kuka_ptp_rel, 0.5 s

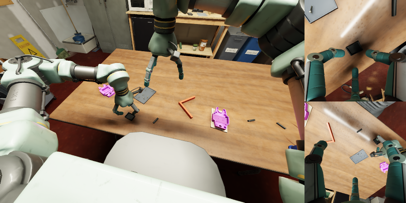R joints 113 3 -86 83 -109 120 131, 449 60 298, -1 0 -100, 0 100 0, 142, tips 0 -82 147, 71 41 147, -71 41 147. L joints 91 51 -98 129 -126 101 -60, 383 219 74, 0 0 -100, -29 -96 0, 57, tips 0 36 140, 32 -18 139, -32 -18 139. Torso joints 280. Base. Camera 100 18 549, 61 14 -78, 22 -98 0

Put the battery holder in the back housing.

L: PTP_REL {A1 -2.10, A2 0.00, A3 -0.94, A4 -0.28, A5 -1.93, A6 -1.58, A7 0.76}
L: GRIP(43.6)
L: SET_thumb({thumb_x 0.0, thumb_y -5.6, thumb_z -3.2})
L: SET_index({index_x -8.5, index_y 4.4, index_z -5.7})
L: SET_middle({middle_x 8.5, middle_y 4.4, middle_z -5.7})
